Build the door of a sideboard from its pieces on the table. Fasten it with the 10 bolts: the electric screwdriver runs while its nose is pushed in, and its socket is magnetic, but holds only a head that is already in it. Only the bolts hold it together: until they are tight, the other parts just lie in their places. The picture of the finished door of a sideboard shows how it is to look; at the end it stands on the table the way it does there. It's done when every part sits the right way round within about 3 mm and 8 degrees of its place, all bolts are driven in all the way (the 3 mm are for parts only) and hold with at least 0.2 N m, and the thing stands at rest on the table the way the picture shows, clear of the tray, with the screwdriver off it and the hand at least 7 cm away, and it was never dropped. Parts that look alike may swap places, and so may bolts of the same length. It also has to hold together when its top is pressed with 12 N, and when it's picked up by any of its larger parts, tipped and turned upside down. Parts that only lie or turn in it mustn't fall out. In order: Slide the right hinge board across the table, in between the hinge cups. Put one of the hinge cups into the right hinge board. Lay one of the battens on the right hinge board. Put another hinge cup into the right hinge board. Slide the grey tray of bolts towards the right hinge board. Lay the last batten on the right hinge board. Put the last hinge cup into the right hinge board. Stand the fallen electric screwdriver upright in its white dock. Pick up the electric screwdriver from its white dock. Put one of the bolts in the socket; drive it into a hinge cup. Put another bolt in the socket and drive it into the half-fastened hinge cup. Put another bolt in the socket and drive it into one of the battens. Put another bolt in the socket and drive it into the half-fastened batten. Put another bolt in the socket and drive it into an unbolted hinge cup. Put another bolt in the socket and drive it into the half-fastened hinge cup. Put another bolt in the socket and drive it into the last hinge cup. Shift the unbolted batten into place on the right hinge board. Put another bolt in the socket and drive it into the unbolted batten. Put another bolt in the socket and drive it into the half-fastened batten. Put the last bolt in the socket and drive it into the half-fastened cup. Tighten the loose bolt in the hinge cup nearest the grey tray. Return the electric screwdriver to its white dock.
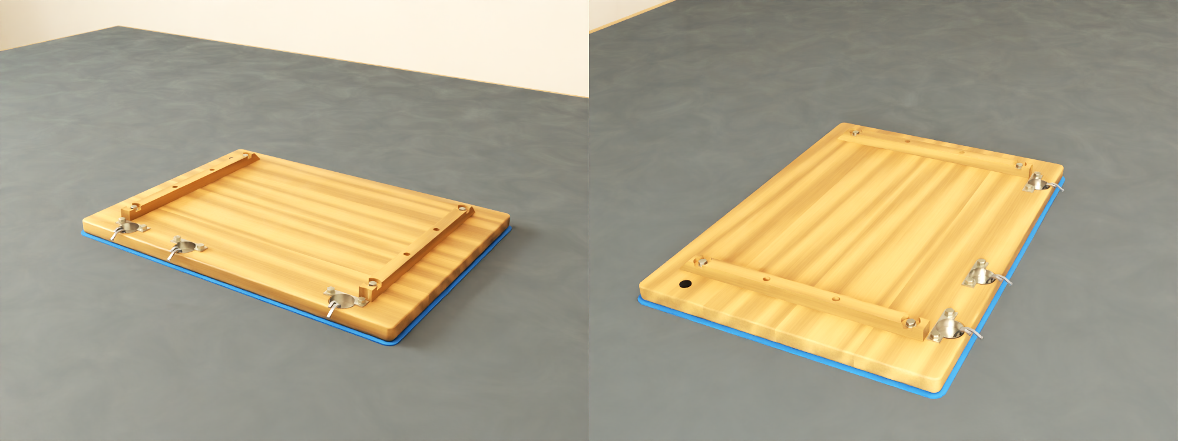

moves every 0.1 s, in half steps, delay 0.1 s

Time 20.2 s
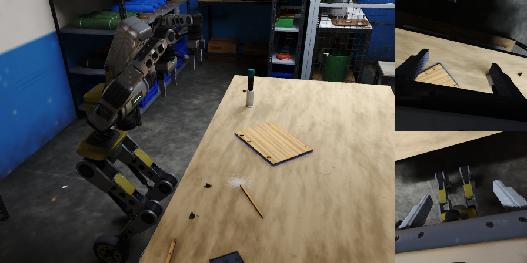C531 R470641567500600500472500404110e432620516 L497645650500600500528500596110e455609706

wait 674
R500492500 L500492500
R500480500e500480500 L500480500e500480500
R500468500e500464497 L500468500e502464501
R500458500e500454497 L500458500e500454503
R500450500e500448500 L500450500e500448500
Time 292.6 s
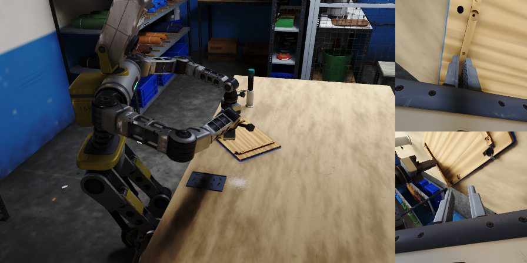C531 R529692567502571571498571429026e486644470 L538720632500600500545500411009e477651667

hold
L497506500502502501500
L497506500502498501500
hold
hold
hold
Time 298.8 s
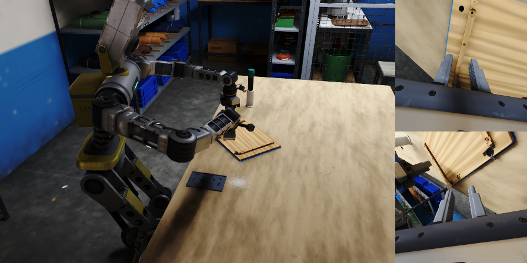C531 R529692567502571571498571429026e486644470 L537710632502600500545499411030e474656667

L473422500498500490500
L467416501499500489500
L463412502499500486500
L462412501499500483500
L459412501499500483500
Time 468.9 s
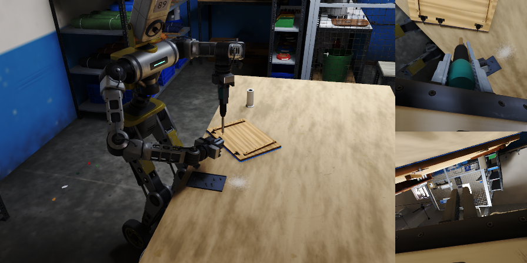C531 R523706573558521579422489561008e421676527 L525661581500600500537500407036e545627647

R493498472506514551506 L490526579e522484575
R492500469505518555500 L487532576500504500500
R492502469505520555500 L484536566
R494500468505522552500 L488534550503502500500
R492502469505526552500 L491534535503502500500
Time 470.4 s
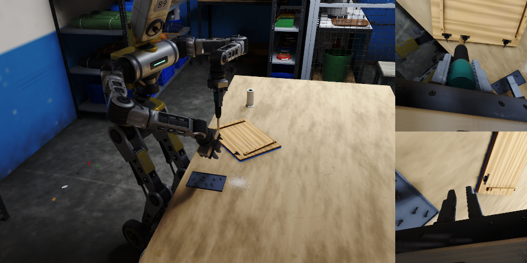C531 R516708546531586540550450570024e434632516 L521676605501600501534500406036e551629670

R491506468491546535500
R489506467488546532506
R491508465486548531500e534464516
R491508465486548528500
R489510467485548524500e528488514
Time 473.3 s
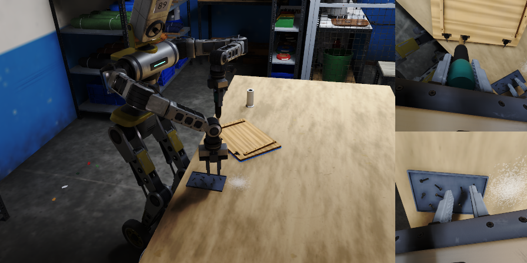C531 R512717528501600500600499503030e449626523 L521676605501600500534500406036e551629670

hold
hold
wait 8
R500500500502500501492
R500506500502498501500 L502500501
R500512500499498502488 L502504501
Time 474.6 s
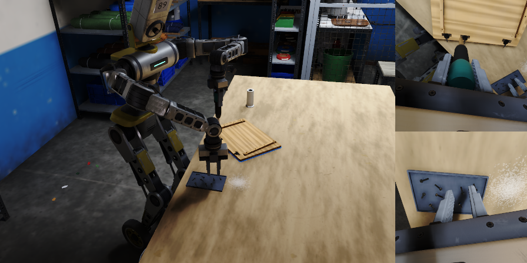C531 R512717528500600500600500503022e449627523 L521676605501600500534500406036e551629670

R500518500499498502500 L503506500
R499522502500496500500 L504508501
R499522502 L503508500
R500516500 L500506500
R501510498
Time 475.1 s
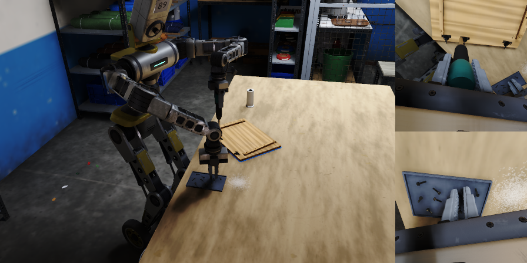C531 R512722528500600500600500506010e450630524 L522679605501600501534500406036e551630670

hold
hold
R500502500500500500490
hold
L501498498
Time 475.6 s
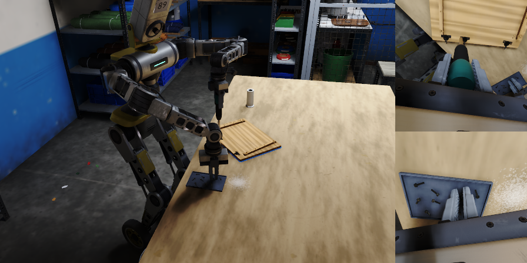C531 R512723528500600500600500506001e451630524 L522679605501600500534500406036e551631670

hold
hold
L500500503
hold
hold
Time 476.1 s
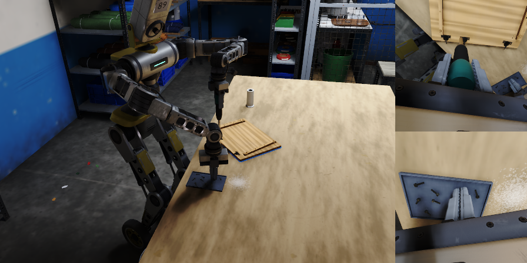C531 R512723528500600500600500506002e451630524 L522679605501600500533500406036e551631671

hold
L498500499
hold
L498500499
hold
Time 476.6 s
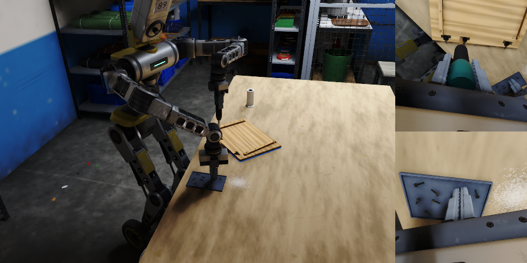C531 R512723528500600500600500506002e451630524 L522679605501600500533500406036e551631670

hold
L503500500
hold
hold
L500498500
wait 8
L500500500
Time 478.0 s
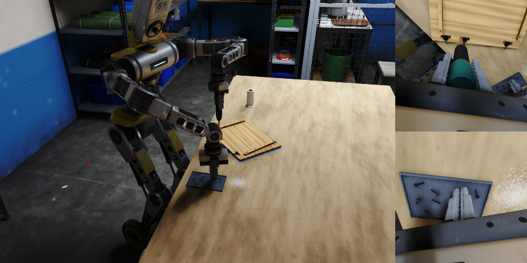C531 R512723528500600500600500506002e451630524 L522680605501600500534500406036e551631671

L500502500
L500506500
L500508500
L500508500
hold
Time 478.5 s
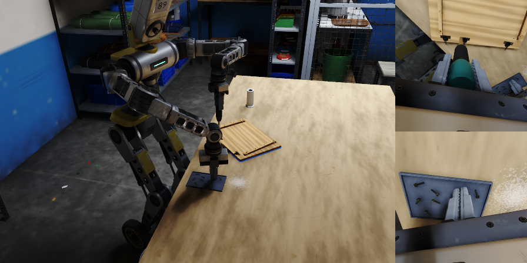C531 R512723528500600500600500506002e451630524 L522681605501600500534500406036e551632671

L500504500
hold
L500502500
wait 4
Le500528500
hold
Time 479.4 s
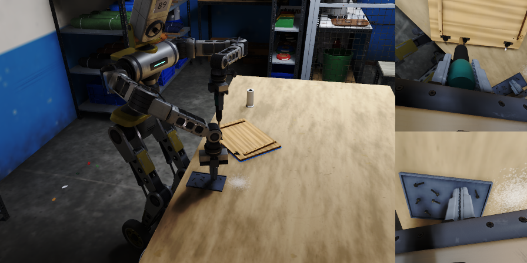C531 R512723528500600500600500506002e451630524 L522681605501600500534500406036e551632670

hold
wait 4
R500498500
R499492502 L500506500
R500484503501496498500
R503478505505490497500 L500508503
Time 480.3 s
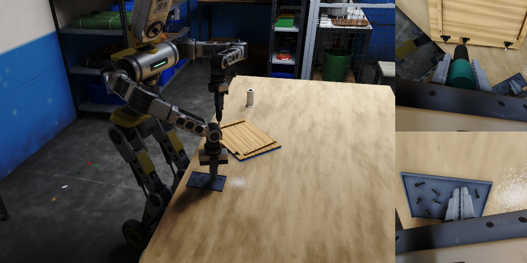C531 R512723528500600500600500506002e450630524 L522681605501600500533500406036e551635670

R505476510508484494500
R505476515509478489500 L500508500
R507474519512470486500 L500508500
R507476525515462483500 L499510502
R509480532517456478500
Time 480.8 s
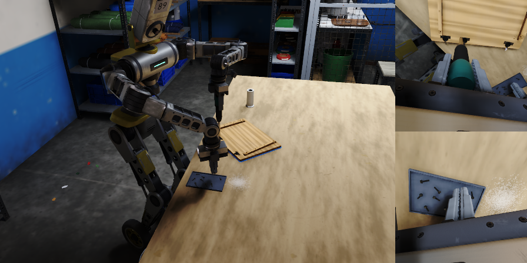C531 R513716532507599508597492524002e445628521 L522681605501600500533500406036e551635670

R511484533517452475500
R511486533515452471500
R511488533514454469500 L500506500
R511488533512454468500
R509488535511454467500
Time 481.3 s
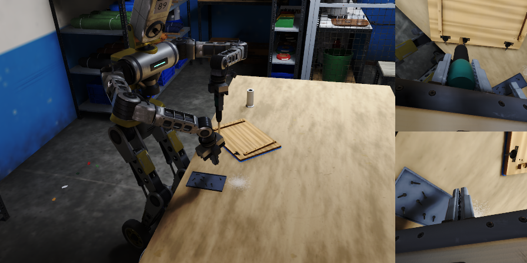C531 R515712541522593529573465559002e437633517 L522682605501600500534500406036e551635670

R508488534508456464500
R509488532507458461500
R511490533506460460500
R511490533504460459500 L502506501
R509490532503462457500
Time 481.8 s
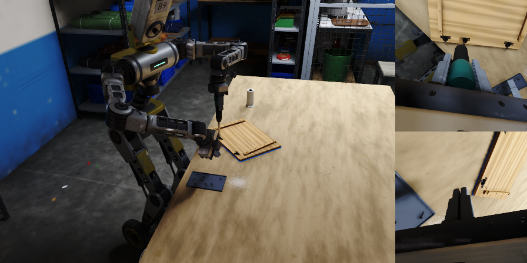C531 R518708550537580548528442576002e429642515 L522682605501600500534500406036e551635670

R509492532503464454500
R509492532501466453500 L499506502
R509492532500468452500
R509494532498470451500
R508496531497472449500 L500506500
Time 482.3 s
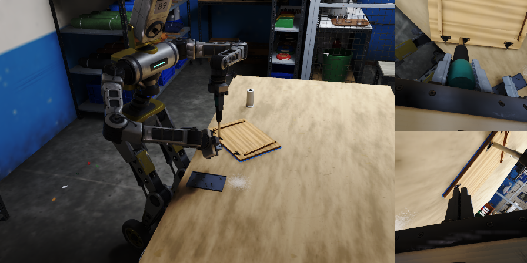C531 R520705560549558565470441575002e423656518 L522682605501600500534500406036e551636670

R508498531497476446500
R508498531497478446500
R508498531495480448500
R508500531494482447500
R507502528494486449500
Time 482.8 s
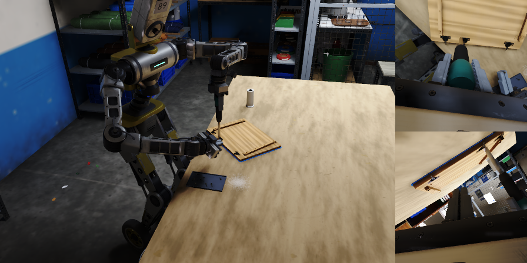C531 R522704567556536575434465566002e421668522 L522682605501600500534500406036e551636670

R506502524496490456500
R504504520495492463500
R502506515495494472500
R502504510499496480500
R502504504499498489500
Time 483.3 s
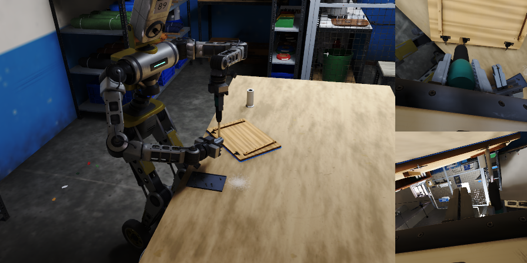C531 R523705574559517579420496560002e420679530 L522682605501600500534500406036e551636670

R500504503
hold
R500502500500500500500
hold
hold
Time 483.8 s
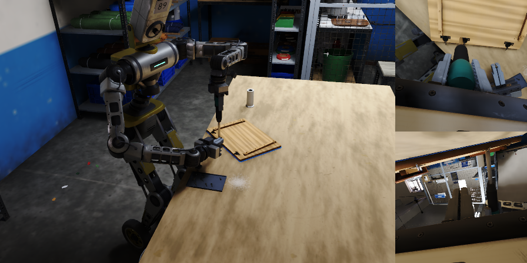C531 R523706574559514580419500559002e421681532 L522682605501600500534500406036e551636670

hold
hold
hold
hold
hold
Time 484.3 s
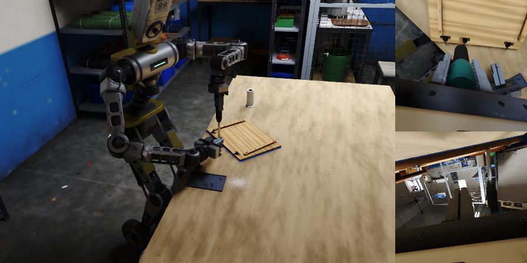C531 R523706574559514580419500559002e421681532 L522682605501600500534500406036e551636670

hold
hold
hold
hold
hold
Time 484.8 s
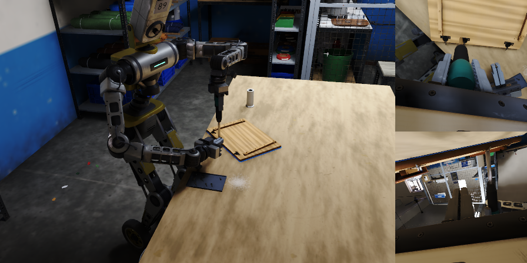C531 R523706574559514580419500559002e421681532 L522682605501600500534500406036e551636670

L500502500
L500500500
L500498500
L499492502
L499484502
L500474500500502500500
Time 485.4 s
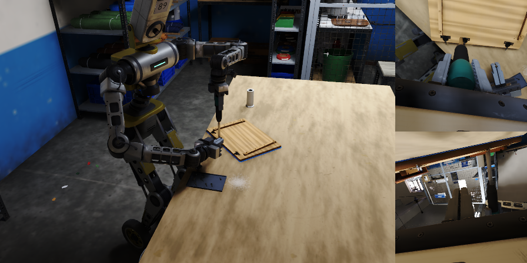C531 R523706574559514580419500559002e421681532 L522680605501600500533500406036e551635670

L501468498500504500500
L501464496500510500500
L502464491500518500500
L505464488500524500500
L505466483500534500500
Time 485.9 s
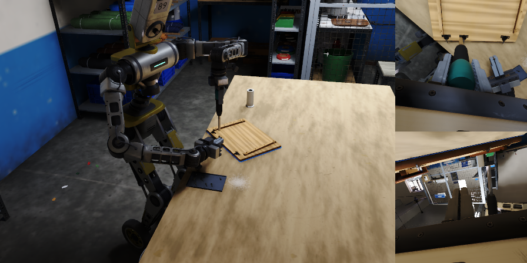C531 R523706574559514580420500559002e421681532 L523671604501600500521500402036e551631668

L506468478500542500500e496466486
Re501494496 L507472474500550500500e495462485
L508476473500554500500
L508480473500556500500
L508480473500556500500e493484481
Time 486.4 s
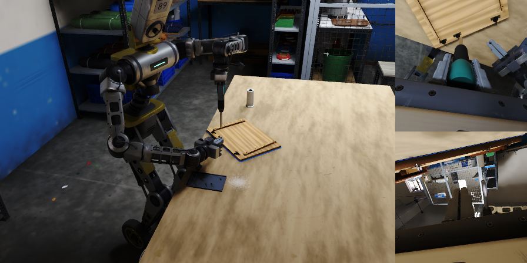C531 R523706574559514580420500559002e421680531 L525665597500600500479501402036e550625664

L508478473499556502500e492468485
L510476474499556502500
L511476472498558499500
L507480471500556500500
L504482471500550500500e490488472
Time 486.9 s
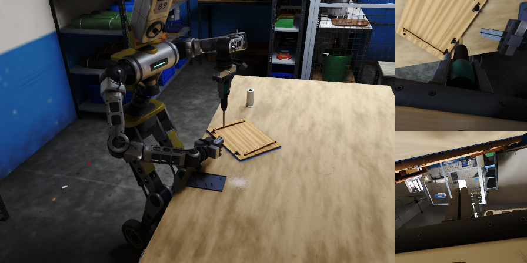C531 R523706574559514580419500559002e421681531 L527659590500600500432500427036e548620658

L501486469500544500500e489476477
L494492468500538500500e486476474
L489498467500528500500
L485504468498518499500
L483506471498512499500
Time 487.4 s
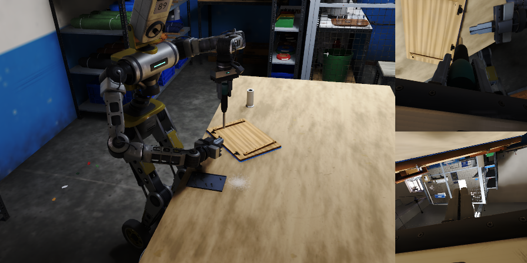C531 R523706574559514580420500559002e421681531 L526657581500600500411500455036e545617650

L481510476
L486510480
L491508486
L494506492
hold
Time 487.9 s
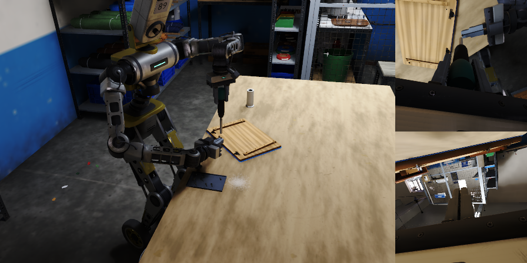C531 R523706574559514580419500559002e421681531 L523660575500600500409500458036e542618644

L498500499
hold
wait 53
L500500500
L500502497
L501506496
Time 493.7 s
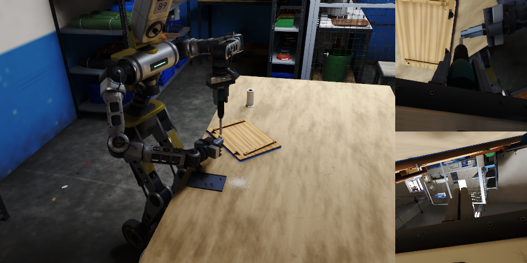C531 R523706574559514580419500559002e421681531 L522661575500600500409500458036e542618643

L502508494
L502508494
L501508496
L500506497
hold
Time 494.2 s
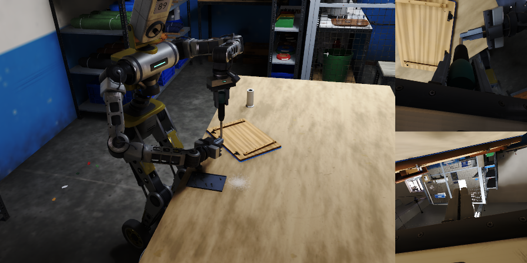C531 R523706574559514580419500559002e421681531 L523664574500600500409500458036e542620642

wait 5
L500500500
L500502500
L499504502502494501500
L500502503502478501500
L500502503500466500500
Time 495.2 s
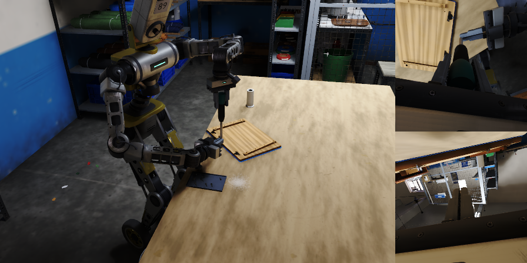C531 R523706574559514580419500559002e421681531 L523664574500600500410500457036e542620642

L500502503500462500500
L499500502502462501500
L497500500502462501500
L496500499500462500500
L498500499502462501500
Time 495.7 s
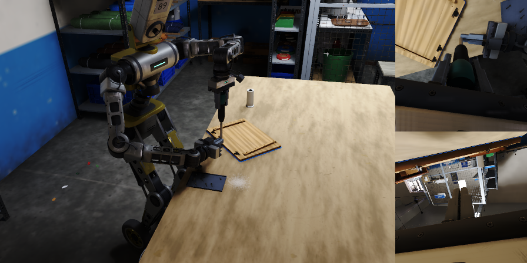C531 R523706574559514580419500559002e421681531 L523665574500600500430500428036e542620643

L501498498502462501500
L503500500499462502500
L503500500499462502500
L503500503500462500500
L500500503500462500500
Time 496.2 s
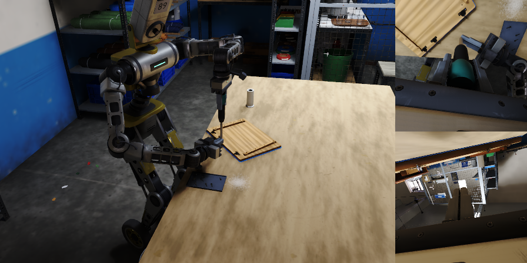C531 R523706574559514580420500559001e421681531 L523665574500600500461500408036e542620643

L499500504500462500500
L497500503500462500500
L497500500501462498500
L498498499502462501500
L498500499502464501500
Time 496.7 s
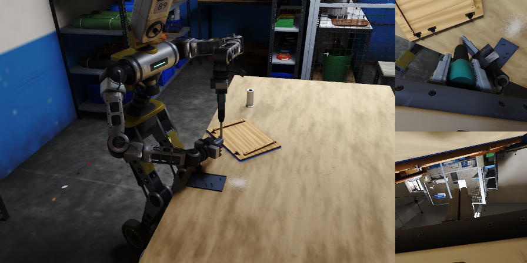C531 R523706574559514580419500559001e421681531 L523665574500600499496499400036e542620643

L500500500500464500500
R500498500 L500500500500462500500
L502500501500462500500
L502500501500462500500
L502500501500476500500
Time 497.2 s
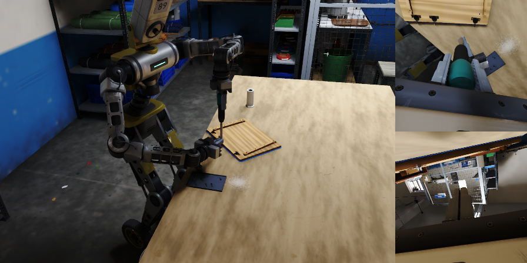C531 R523706574559514580420500559001e421681531 L523665574500600500532500405036e542620643

L500502500500506500500
L500502500500518500500
L500502500500498500500
L499500502500488500500
L500500500500498500500
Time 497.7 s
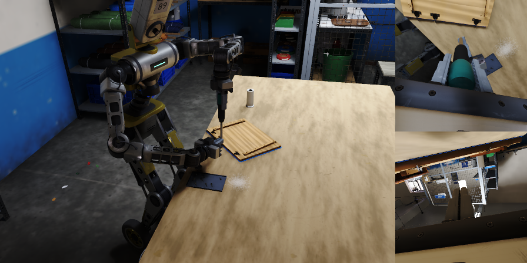C531 R523706574559514580420500559002e421680531 L523665574500600500537500407036e542620643

L500500500500508500500
hold
hold
hold
hold
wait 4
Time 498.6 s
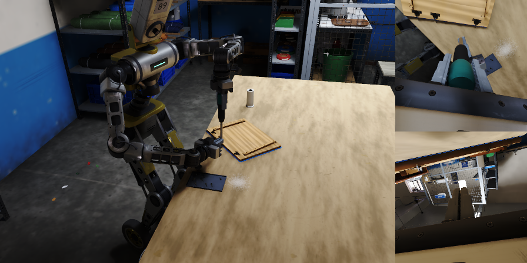C531 R523706574559514580419500559002e421680531 L523665574500600500536500407036e542621643

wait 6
R500498500500500500514
R500498500500500500508
hold
hold
R500502500500500500497
hold
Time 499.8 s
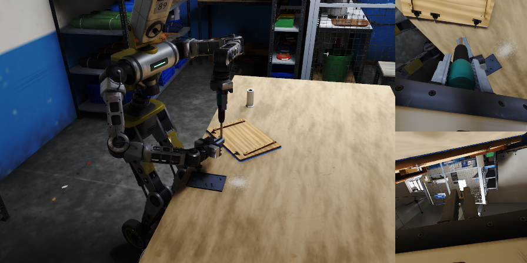C531 R523706574559514580419500559010e421680531 L523665574500600500536500407036e542621643

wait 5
L500490500
L499486502
R498504499 L500480503
R497504497499500504500 L502478504
R495498493501502511504 L508482512
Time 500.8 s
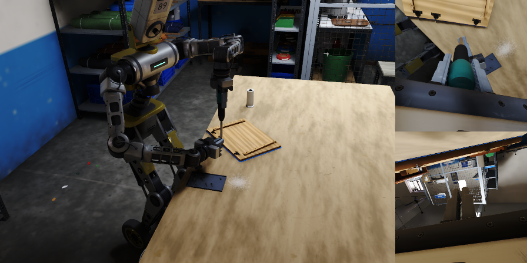C531 R523706574559514580419500559005e421680531 L523663575500600500536500407036e542620643

R495498488498504520500 L511486521500502500500
R492498482499506531500 L512494535
R487498475498510541505 L510504546
R482498469497514548500 L505518558501502498500
R479498466498516554500 L499528565
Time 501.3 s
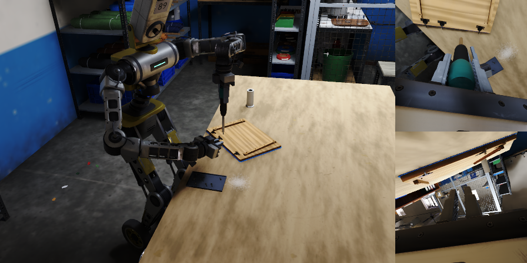C531 R521706569557531576426479564013e419673525 L526662583500600499535499406036e545620650

R479500463497518555500 L496536563503502500500
R479502463494522556505 L494540556502504501500
R479504463495526554500 L491540543e510514538
R479504463494528553500 L493536529501502498500
R478504462492530552500 L495528514
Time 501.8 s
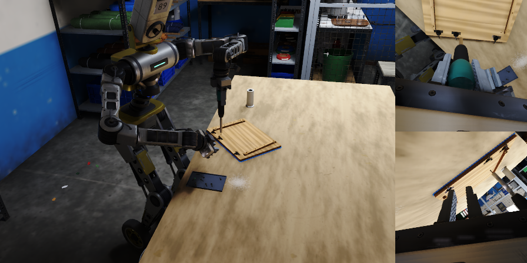C531 R515706559547562562460452578018e420655516 L524672598500600500533500406036e550625664

R478504462492534549504 L499520504
R478506462489536546500 L502512501
R476506460487538545500 L500506500
R476508460486540543500e520454499
R476510460484540539508
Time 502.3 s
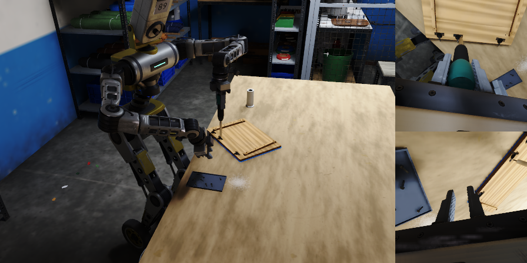C531 R509708548531586541510455589022e423642514 L524677599501600501533500405036e550627665

R478510462483542538500
R475510462481544537500
R476510460479544533500
R479512463478542528500
R482516469479538524500
